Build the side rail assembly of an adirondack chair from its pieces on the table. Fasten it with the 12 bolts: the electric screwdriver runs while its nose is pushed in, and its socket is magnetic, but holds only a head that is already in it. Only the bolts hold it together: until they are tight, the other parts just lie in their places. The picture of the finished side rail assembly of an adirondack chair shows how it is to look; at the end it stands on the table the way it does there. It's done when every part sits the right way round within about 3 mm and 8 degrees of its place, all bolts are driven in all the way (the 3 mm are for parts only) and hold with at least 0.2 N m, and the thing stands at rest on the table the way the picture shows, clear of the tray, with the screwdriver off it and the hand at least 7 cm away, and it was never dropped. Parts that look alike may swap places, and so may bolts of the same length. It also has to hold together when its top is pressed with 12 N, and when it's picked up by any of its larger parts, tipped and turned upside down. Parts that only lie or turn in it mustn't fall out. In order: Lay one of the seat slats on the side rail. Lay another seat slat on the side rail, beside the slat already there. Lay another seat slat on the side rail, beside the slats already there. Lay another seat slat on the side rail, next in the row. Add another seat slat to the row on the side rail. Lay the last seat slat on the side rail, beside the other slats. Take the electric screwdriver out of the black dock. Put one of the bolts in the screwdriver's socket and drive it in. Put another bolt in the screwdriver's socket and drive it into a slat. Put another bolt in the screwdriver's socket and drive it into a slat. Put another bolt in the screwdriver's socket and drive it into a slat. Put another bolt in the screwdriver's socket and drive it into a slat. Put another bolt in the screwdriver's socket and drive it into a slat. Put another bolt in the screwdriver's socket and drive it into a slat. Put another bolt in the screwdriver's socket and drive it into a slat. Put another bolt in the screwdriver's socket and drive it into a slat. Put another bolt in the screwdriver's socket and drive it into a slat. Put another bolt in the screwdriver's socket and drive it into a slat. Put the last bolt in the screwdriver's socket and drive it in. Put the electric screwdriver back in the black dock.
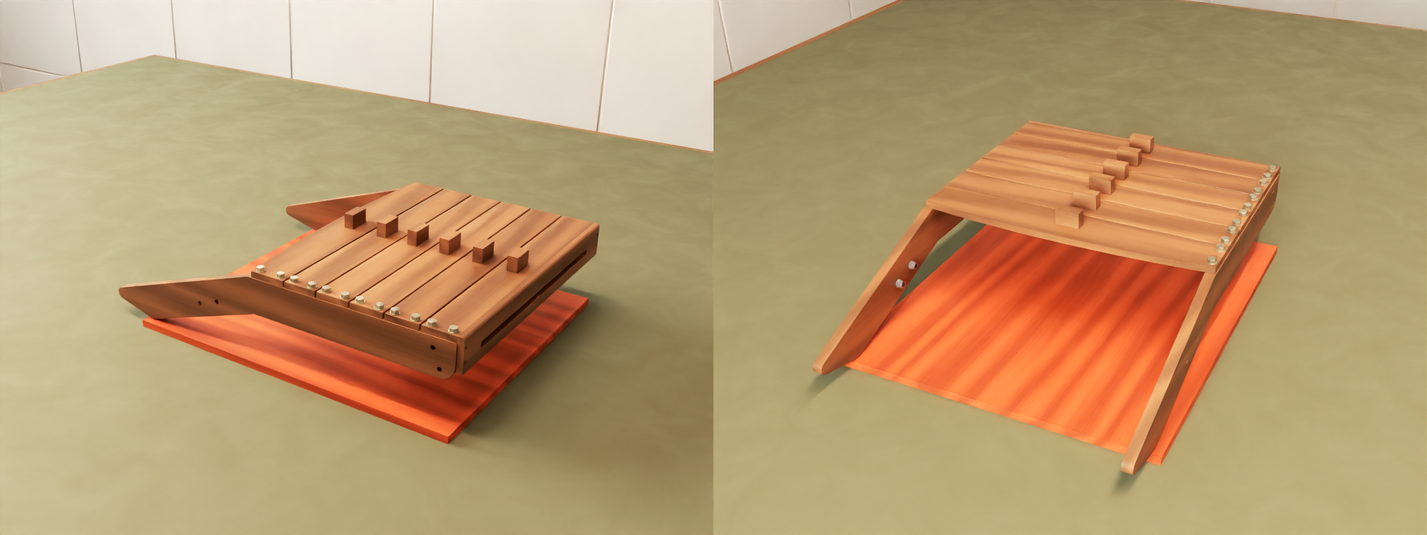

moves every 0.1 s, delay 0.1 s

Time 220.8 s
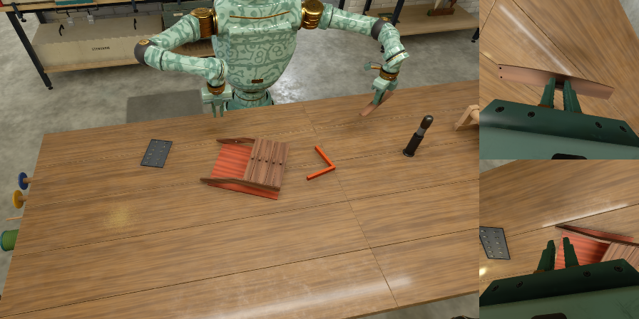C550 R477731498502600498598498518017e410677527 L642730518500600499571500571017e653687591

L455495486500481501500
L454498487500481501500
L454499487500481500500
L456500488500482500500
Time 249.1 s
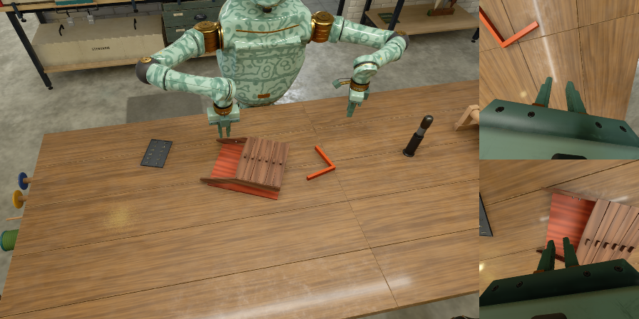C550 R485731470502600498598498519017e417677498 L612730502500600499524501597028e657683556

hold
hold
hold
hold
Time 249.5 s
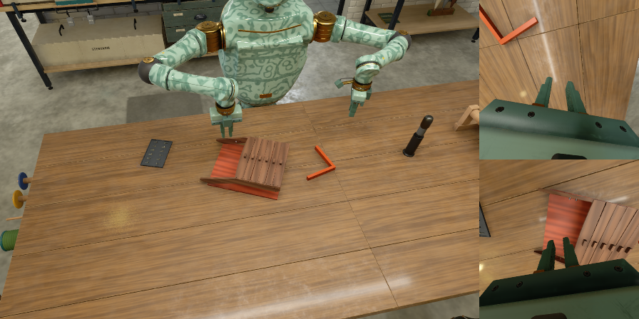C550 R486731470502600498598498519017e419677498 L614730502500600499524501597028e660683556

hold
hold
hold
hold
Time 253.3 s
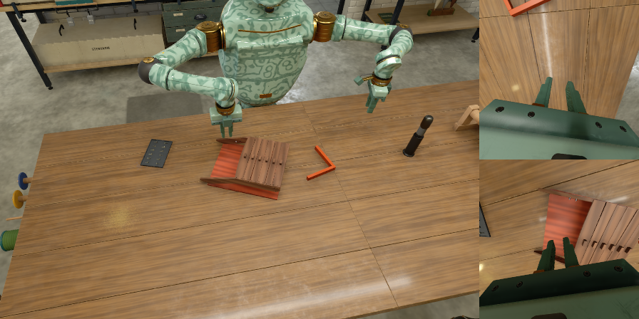C550 R487731470502600498598498519017e419677498 L630720498500600500508500600028e661679561

L542478492500488499504
L543482491500488499500
L545486490500488499515
L547491490500488499500
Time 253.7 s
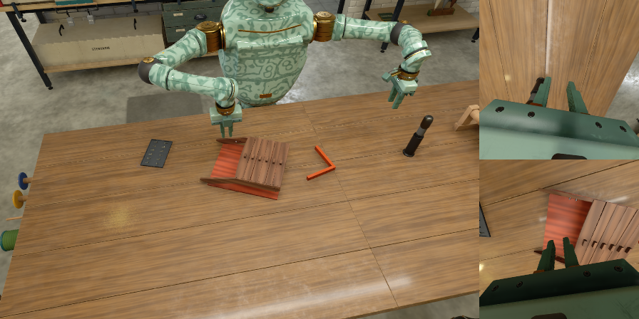C550 R487731470502600498598498519017e419677498 L650711495500600500489500599044e661676563

L547496490500488499512
L548500489499488499500
L547502488499489499510
L544503488500490499500
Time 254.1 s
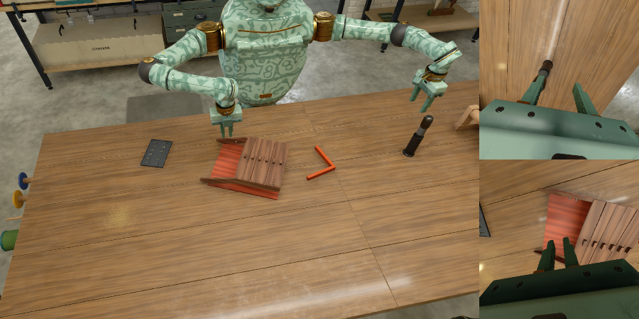C550 R487731470502600498598498519017e419677498 L671710490499600500471500596066e660675559

L539503489500490498504
L529502493500493498500
L518501496499496498500
L509500498499498499500
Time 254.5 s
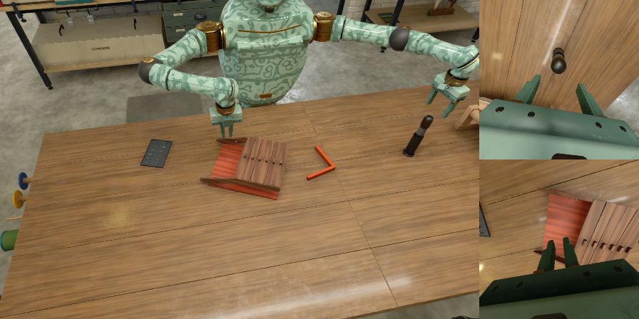C550 R487731470502600498598498519017e419677498 L686711486500600500460500592070e657674550

L503500500500499499500
L500499500
hold
hold
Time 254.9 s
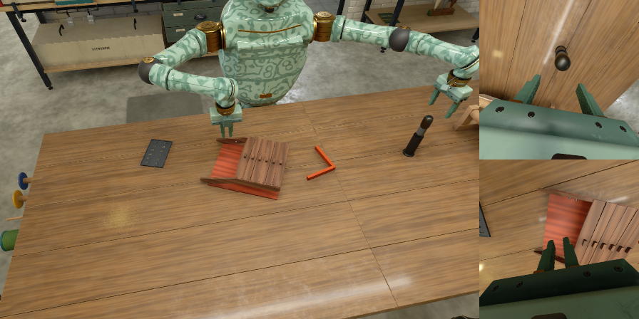C550 R487731470502600498598498519017e419677498 L687711486501600500458500591070e656674548

hold
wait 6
L499500500500500500492
L493505497
L486510493500500500494
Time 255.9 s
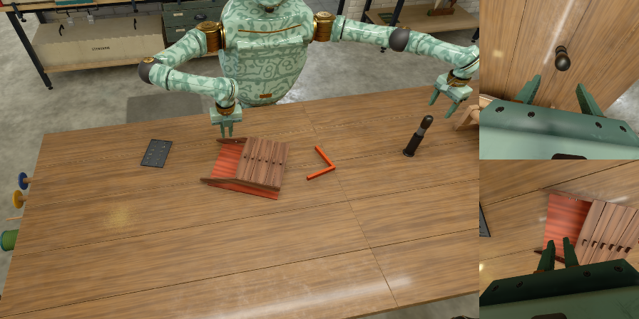C550 R487731470502600498598498519017e419677498 L687711486501600500458500591062e656674548

L484516492
L485520493
L491523497
L497524500
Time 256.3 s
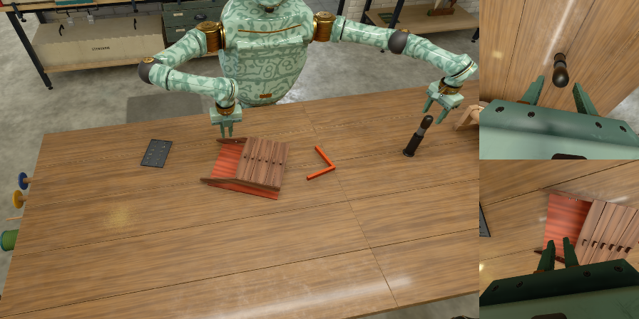C550 R486731470502600498598498519017e419677498 L681717483501600500458500591056e656678549

L499525501
L499525501
L500521501
L501516500
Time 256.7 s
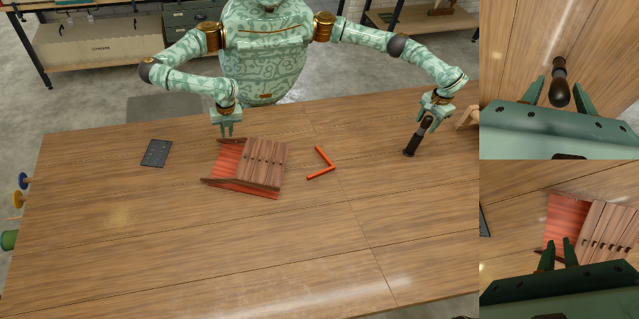C550 R487731470502600498598498519017e419677498 L680730483501600500458500591056e657682550

L501509500
hold
hold
L499499501500500500460
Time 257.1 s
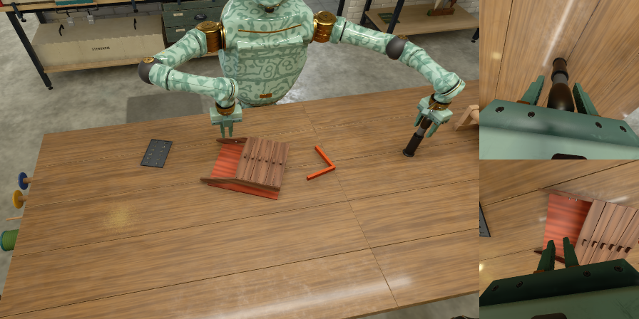C550 R487731470502600498598498519017e419677498 L680734482501600500458500591056e657684550

L499500501500500500460
L500500500499500500464
hold
L500500500500500500500
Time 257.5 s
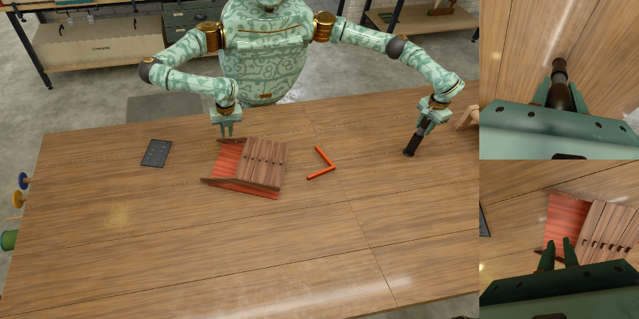C550 R486731470502600498598498519017e419677498 L680734483501600500458500591034e657684551

hold
hold
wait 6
L500499500
L500492500
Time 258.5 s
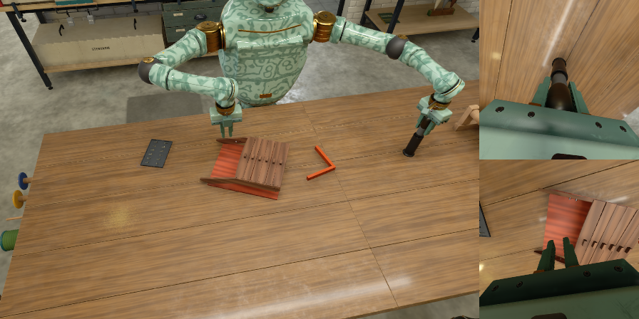C550 R487731470502600498598498519017e419677498 L680734483501600500458500591034e657684550

L500482500
L500468501
L500458501
L500452500
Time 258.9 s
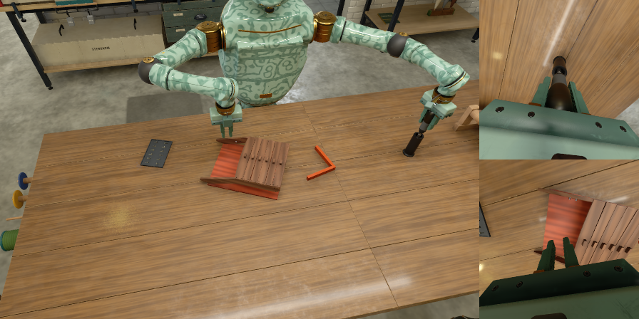C550 R487731470502600498598498519017e419677498 L680725483501600500458501591034e657681550

L499451499500502500500
L494455497500511500500
L487462495500523500500
L481474492500535500500
